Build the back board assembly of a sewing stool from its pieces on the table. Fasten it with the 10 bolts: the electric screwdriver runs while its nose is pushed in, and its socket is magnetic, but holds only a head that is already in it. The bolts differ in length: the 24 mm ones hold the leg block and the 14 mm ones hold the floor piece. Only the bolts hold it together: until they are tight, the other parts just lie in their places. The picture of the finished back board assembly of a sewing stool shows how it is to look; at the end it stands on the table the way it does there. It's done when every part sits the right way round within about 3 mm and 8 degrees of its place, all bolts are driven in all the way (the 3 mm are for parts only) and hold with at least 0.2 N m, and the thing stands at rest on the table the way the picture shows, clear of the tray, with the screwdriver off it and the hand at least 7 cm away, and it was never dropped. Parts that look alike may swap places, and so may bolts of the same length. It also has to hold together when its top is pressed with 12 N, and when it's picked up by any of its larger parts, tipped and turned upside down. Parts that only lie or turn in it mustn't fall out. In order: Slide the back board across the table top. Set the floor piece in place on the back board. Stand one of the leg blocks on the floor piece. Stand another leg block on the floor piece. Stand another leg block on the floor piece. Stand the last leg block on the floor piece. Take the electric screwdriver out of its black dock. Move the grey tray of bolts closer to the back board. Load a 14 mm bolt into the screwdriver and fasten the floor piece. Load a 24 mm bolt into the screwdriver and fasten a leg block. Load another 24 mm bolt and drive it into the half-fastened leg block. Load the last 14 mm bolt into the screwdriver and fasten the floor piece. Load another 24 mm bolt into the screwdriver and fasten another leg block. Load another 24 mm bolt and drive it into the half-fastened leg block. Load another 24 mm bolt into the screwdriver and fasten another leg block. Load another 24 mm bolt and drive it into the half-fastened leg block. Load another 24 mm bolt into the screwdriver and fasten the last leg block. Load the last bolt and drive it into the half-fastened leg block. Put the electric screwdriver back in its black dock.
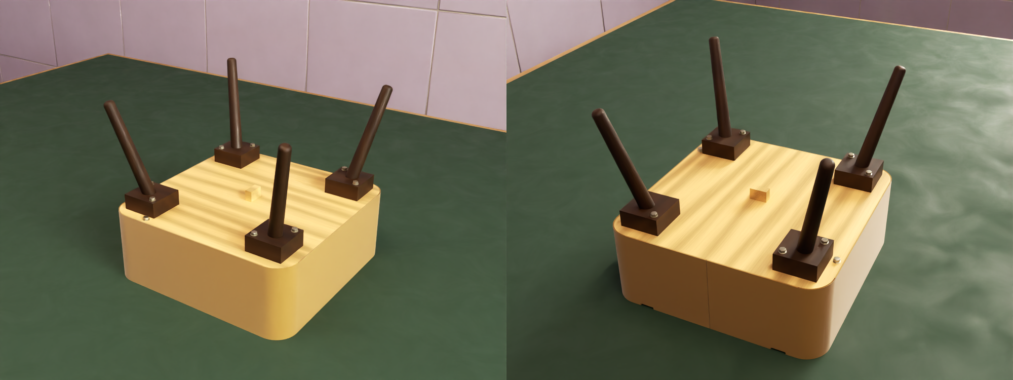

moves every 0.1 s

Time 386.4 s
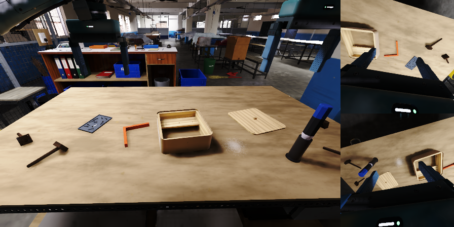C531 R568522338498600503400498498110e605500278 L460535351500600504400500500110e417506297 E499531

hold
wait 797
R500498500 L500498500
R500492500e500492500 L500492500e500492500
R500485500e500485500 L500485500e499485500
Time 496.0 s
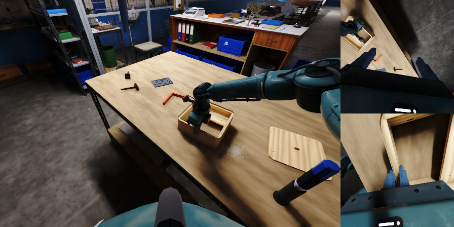C542 R532628359504600500560498580013e575536311 L462528354500600504400500503110e420501300 E500542

R474499488
R471498486500500500500
R470499486
R471499487
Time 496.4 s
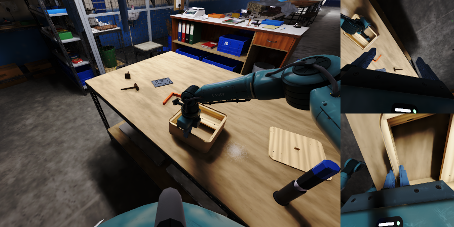C542 R521628354504600500561498579013e569535312 L462528354500600504400500503110e420501300 E500542

R473499487500499500500
R475499487500500501500
R479499490500500501500
R482500491
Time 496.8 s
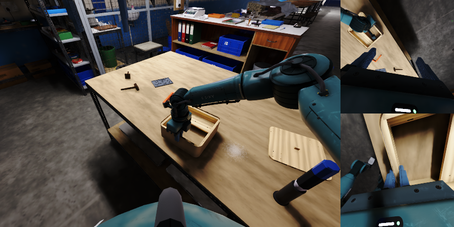C542 R511628349504600500562498578012e563534313 L462528354500600504400500503110e420501300 E500542

R487500494
R492500496
R495500498
hold
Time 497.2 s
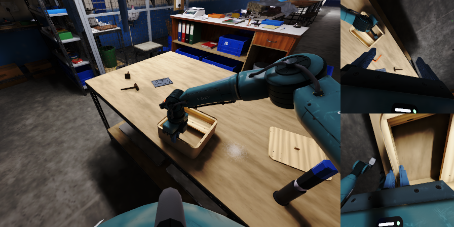C542 R508628348504600500562498578013e560535313 L462528354500600504400500503110e420501300 E500542

hold
hold
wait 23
R500500499500499500522
hold
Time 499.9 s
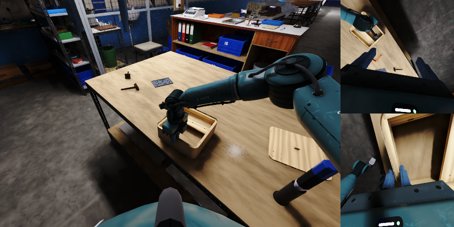C542 R508628347504600500562498579020e560534313 L462528354500600504400500503110e420501300 E500542

R500500500
hold
hold
hold
R500497500
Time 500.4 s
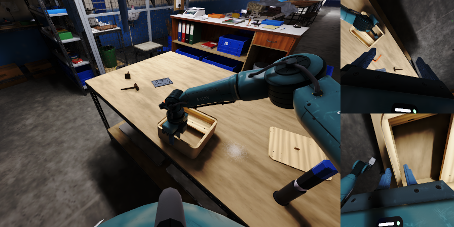C542 R508628348504600500561498579035e560534313 L462528354500600504400500503110e420501300 E500542

R500491500
R500483500
R503473500
R508465500500500500490e511475496
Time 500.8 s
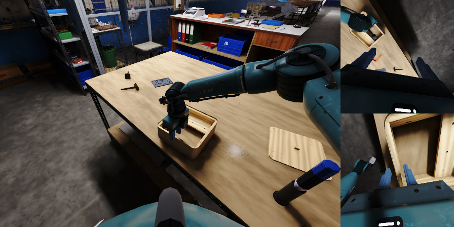C542 R509619348504600500561498579035e562530313 L462528354500600504400500503110e420501300 E500542

R515460500
R521459499499499500500
R527460499
R533463498500499500500
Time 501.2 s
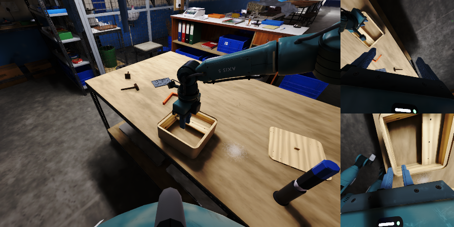C542 R519601347503600500560498580025e572519309 L462529354500600504400500503110e420501300 E500542

R538470498500499500500
R542478498500499500500
R545488498499498500500
R550495499e535496482
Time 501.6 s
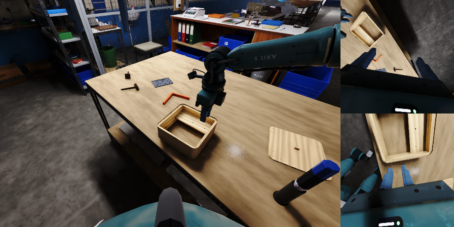C542 R538593346503600500558499581025e588513302 L462529354500600504400500503110e420501300 E500542

R553498499500499499500
R554499499500498499500
R554501499
R554502499500498500500e534514477
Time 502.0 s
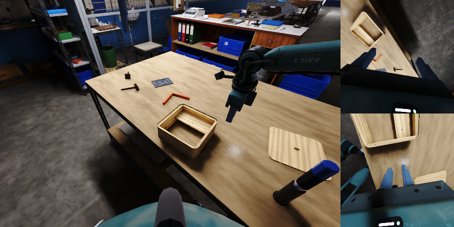C542 R561593346503600500557498582025e603514293 L462529354500600504400500503110e420501300 E500542

R553501498500498500500
R553500498
R552500500500499499500
R551500500500498500500e520513480
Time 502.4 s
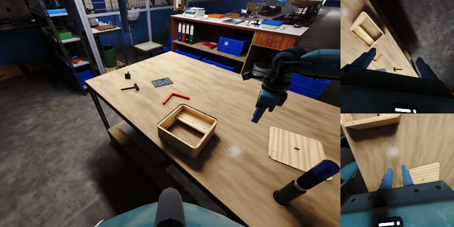C542 R585593345503600500554498584025e616520282 L462528354500600504400500503110e420501300 E500542

R553500500500498500500
R554499499500498499500
R553499499500498499500
R553499498
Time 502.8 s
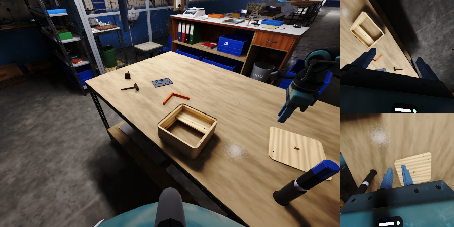C542 R608592345503600500552498585025e623524274 L462528354500600504400500503110e420501300 E500542

R553502498500499500500
R551506498500498500500
R545514499
R537523499500499499500
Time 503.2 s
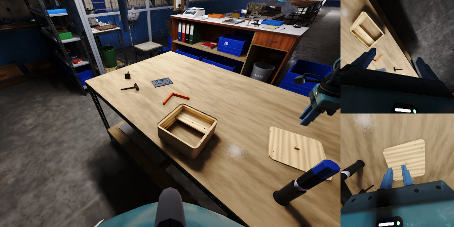C542 R629597344503600500550498586025e626528270 L462528354500600504400500503110e420501300 E500542

R530535499500499499500
R524544499
R521547499500499500500
R520546499
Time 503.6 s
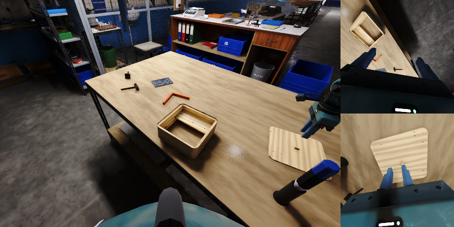C542 R640616344503600499549499587025e625535273 L462528354500600504400500503110e420501300 E500542

R518542499
R516536500
R512525500
R507515500501499499500
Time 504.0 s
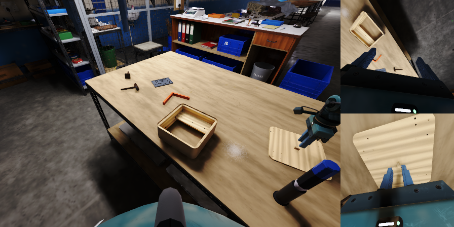C542 R646629343503600500549499587025e622543278 L462528354500600504400500503110e420501300 E500542

R503507500
R501502500500500500500
hold
hold
E498500
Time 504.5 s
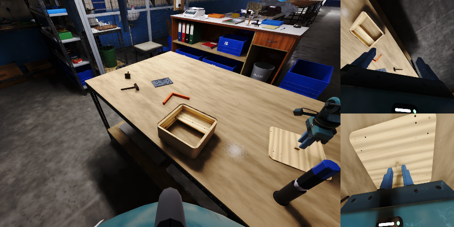C542 R647630343503600500548498588025e622544278 L462528354500600504400500503110e420501300 E500542

E483500
E455500
E425500
E406500
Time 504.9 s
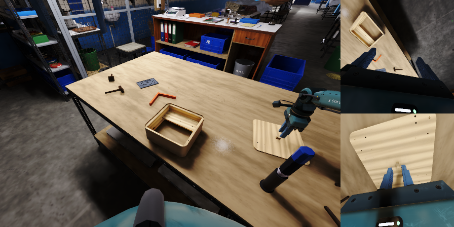C542 R628630365503600500534498594025e613544297 L444528347499600504401500487110e410501287 E491542

E408500
E433500
hold
hold
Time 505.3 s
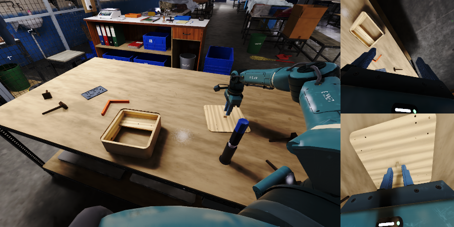C542 R578630399503600502502498600025e586544329 L410528323498600503410500456110e397501255 E473542

hold
hold
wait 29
R500501500
R500502501
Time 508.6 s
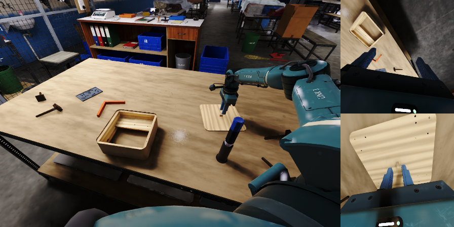C542 R575630400503600502501498600025e584544331 L408528321498600503411500455110e397501254 E472542

R500505501
R500508500
R500510500
R501511500
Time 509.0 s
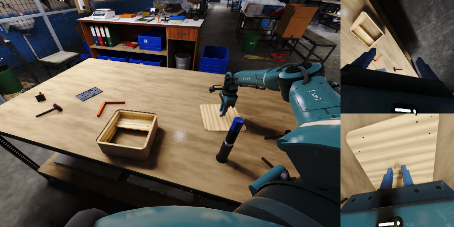C542 R575633400503600501501498600025e583546332 L408528321498600503411500455110e397501254 E472542

R501511500
R500510500
R500508500
R500505500
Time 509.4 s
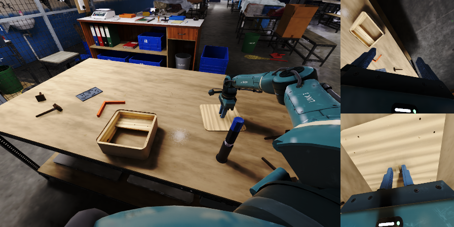C542 R575638400503600501501499600025e581549332 L408528321498600503411500455110e397501254 E472542

hold
R500501500
R500500500500500500476
R500500500e498497501
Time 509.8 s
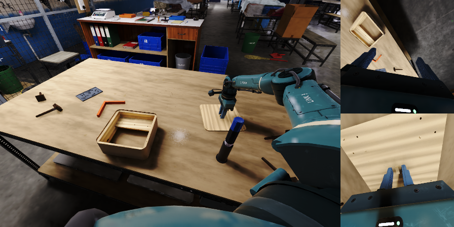C542 R575638400503600501501498600022e581549332 L408528321498600503411500455110e397501254 E472542

hold
hold
hold
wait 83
R500497500
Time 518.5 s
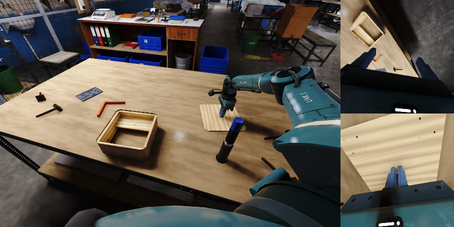C542 R575639400503600502501498600007e580549332 L408529321498600503411500455110e397501254 E472542

R500492500
R500484500
R499476499
R495468499
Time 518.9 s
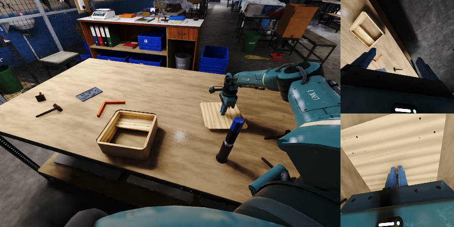C542 R575633400503600502501498600007e583545331 L408529321498600503411500455110e397501254 E472542

R491462498
R487457496500501500500
R485454493
R482452493
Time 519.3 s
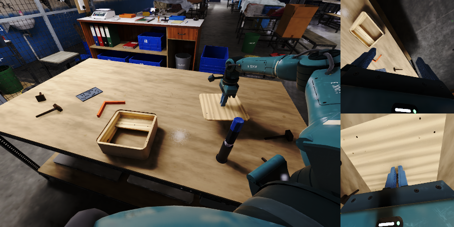C542 R570614398503600502502498600007e589536328 L408529321498600503411500455110e397501254 E472542

R480453494499501501500e504480496
R477456493 Le501498499
R473462493e497485499
R467472491500501500500
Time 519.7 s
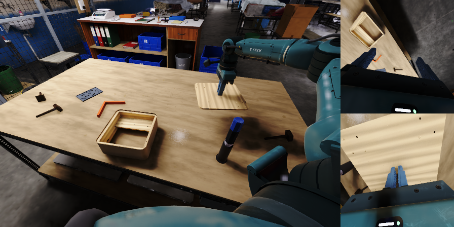C542 R560596395503600501503499600007e590529327 L408529321498600503411500455110e397500253 E472542

R460481490
R456493487499502500500
R453498485499502501500
R453501484499502501500e483493508
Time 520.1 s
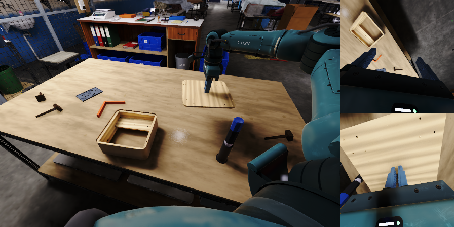C542 R542591389502600501506499600007e584525329 L408529321498600503411500455110e397500253 E472542

R452501484500502501500
R450500485500502501500
R449500485
R448499485499501501500
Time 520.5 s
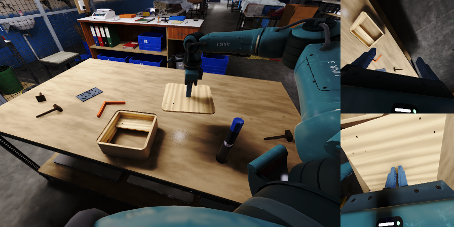C542 R520592383502600500508500600007e574524334 L408529321498600503411500455110e397501253 E472542

R450499484499502501500e468494508
R451499484500502501500
R451499485500502501500
R452499484
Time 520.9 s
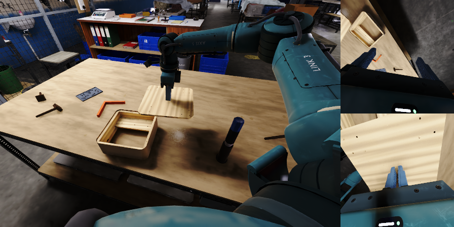C542 R498591376501600499511501599007e559521337 L408528321498600503411500455110e397500253 E472542

R453498484500502501500
R453499484500502501500
R454503486499502501500e461500500
R456510487
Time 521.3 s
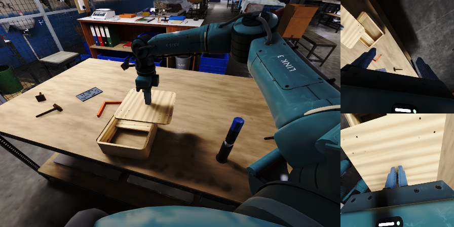C542 R477592369500600498514502599007e543521338 L408529321498600503411500455110e397500253 E472542

R459518487500501501500
R464528488
R469535490500501500500
R474535492500502500500
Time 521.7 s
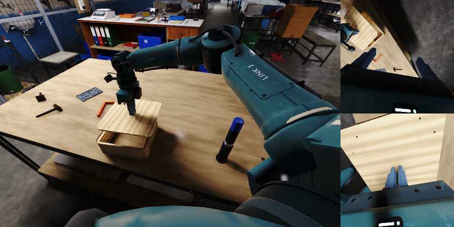C542 R461604364499600498516502599007e527529337 L408529321498600503411500455110e397500253 E472542

R479530494
R487521497
R493513499500500501500
R497505500
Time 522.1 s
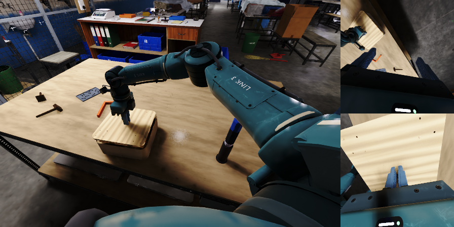C542 R454614362499600498517502598007e520536335 L408529321498600503411500455110e397500253 E472542

hold
hold
hold
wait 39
R500502500
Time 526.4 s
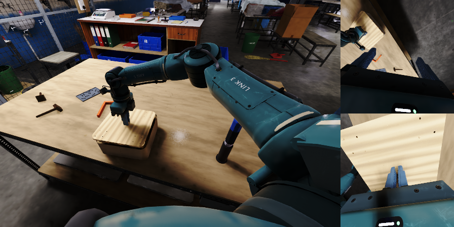C542 R454614362498600498517502599007e520536335 L408529321498600503411500455110e397500253 E472542

R500507501
R501509501501500499500
R500507500
R499504500500500500500
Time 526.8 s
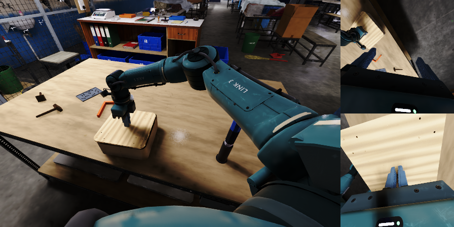C542 R454618362499600499517502599007e519538335 L408529321498600503411500455110e397500253 E472542

R500502501
R500501501
R501500502
R501500503
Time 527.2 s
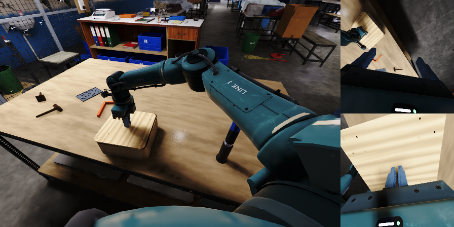C542 R454619363499600498517502599007e519538335 L408529321498600503411500455110e397500253 E472542

R501499504
R502499502
R503499502
R504500502
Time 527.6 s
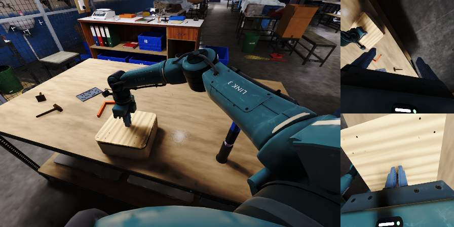C542 R455618363499600498517502598007e520539335 L408529321498600503411500455110e397500253 E472542

R504500502
R504501502501500499500
R503502502
R502503501501500498500
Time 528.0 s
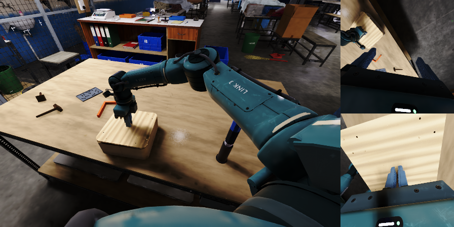C542 R456619364500600498517502599007e520539335 L408529321498600503411500455110e397500253 E472542

R502503501502500498500
R502503501502500498500
R503503502501500498500
R503503502501500498500
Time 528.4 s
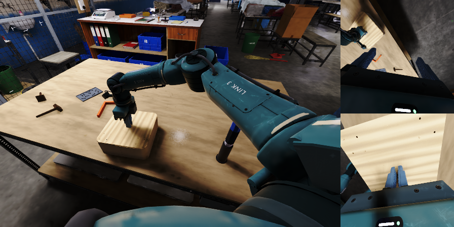C542 R456620364502600500517499599007e519539335 L408529321498600503411500455110e397500253 E472542

R503503502
R503503502
R503503502
hold
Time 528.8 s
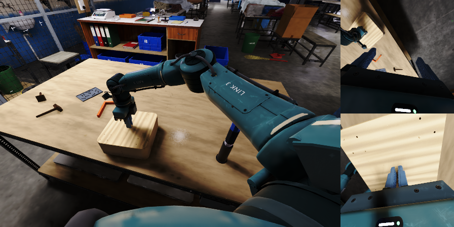C542 R456621364503600501517499599007e518539335 L408529321498600503411500455110e397500253 E472542

hold
hold
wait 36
R502502501500500499517 L500500500500499500460
L501500500500496500460
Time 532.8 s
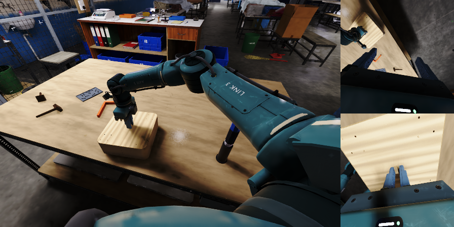C542 R457621364504600501517499599018e518539335 L408529321498600503412500453102e397500253 E472542

R500500500500500500500 L501501500501490500460e501496496
R500499500 L499501500501482499462e502491492
R500496500 L499501500502474498500e501490491
R500490500 L500502500502468497500
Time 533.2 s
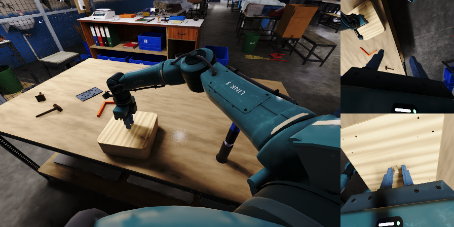C542 R456619364503600501517498599024e518539335 L408529323499600505430503428066e397497251 E472542

R501483500 L499503500502466497500
R503472499 L499502501502465497500
R507466498e511475502 L499502501501464497500e498496493
R516466496 L499503500501464496500
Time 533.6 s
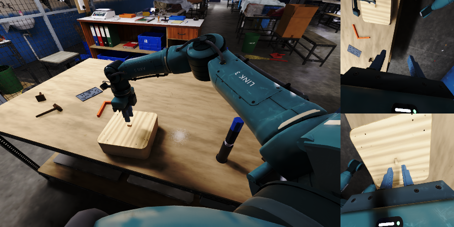C542 R459607363503600501517498599024e522531335 L405530327501600507477506403059e396496248 E472542

R527471494500501500500 L499502500501464496500
R537477492 L500502500501464496500
R544481492 L500502500501464495500
R548483491 L499502500500464495500
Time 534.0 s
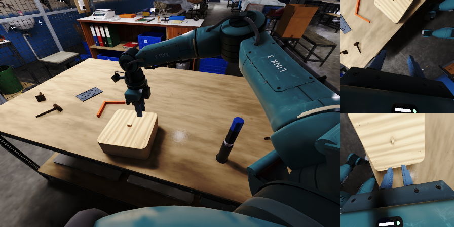C542 R476597360503600502518498598024e539521338 L402530328503600509532507406059e394496245 E472542

R549483491 L499503500500464494500
R549484491499501499500 L499503501500464494500e499496492
R548485491 L499502500500465494500
R549485491500501500500e548492488 L500502500499465494500
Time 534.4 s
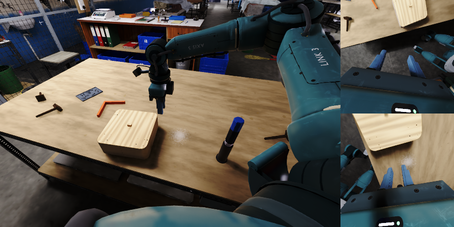C542 R497590356503600501519498598024e561516335 L398532328507599511576502435059e393494242 E472542

R549485491500501500500 L499502500499464493500
R548484492 L499502500499464493500
R547485493 L499502501499465492500
R543486492 L499502501499465492500
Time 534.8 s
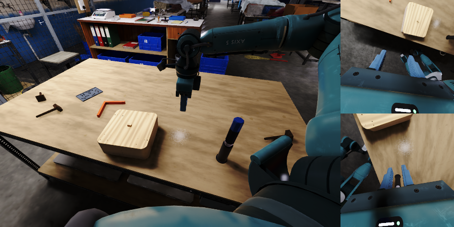C542 R517583352502600502520498598024e583516328 L395533326512598514598491484059e392494239 E472542

R535488493499501499500 L499502500498465492500
R524491495 L499502500498465491500
R514495497 L499503501498465491500
R506498499 L499503501498465491500
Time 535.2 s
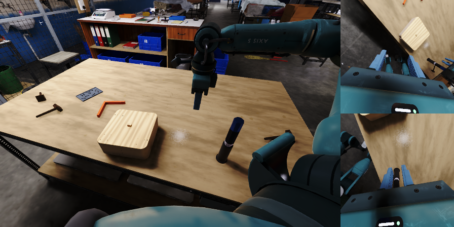C542 R526580350503600501521498598024e593519322 L394535323516597519591478536059e391493237 E472542

R502500500 L499502500497465490500
L499502500497465490500
L499502500497465490500
L499502500497466489500
